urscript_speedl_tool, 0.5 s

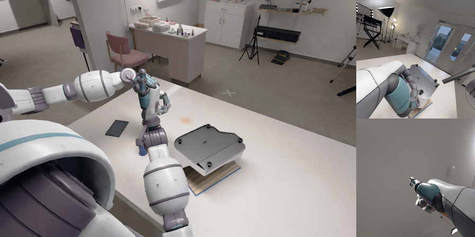R -177 325 638, -72 -57 39, 68 -70 22, 0, tips 84 117 98, 32 53 89, 7 55 86. L -90 606 776, 21 62 -76, -97 3 -24, 0, tips 24 -49 133, 28 -64 135, 9 -54 85. Base. Camera 884, -1 63 78, 100 1 0

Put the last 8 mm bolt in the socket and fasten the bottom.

speedl(in_tool([-0.095, -0.055, -0.029, 0.22, 0.09, 0.09]), a=5) # right
rq_move(255) # right
set_thumb([0.000, 0.000, 0.000]) # right
set_index([0.000, 0.000, 0.000]) # right
set_middle([0.000, 0.000, 0.000]) # right
speedl(in_tool([0.000, 0.000, 0.000, 0.00, 0.00, 0.00]), a=5) # left
rq_move(255) # left
set_thumb([0.000, 0.000, 0.000]) # left
set_index([0.000, 0.000, 0.000]) # left
set_middle([0.000, 0.000, 0.000]) # left
set_base([0.000, 0.000, 0.000])
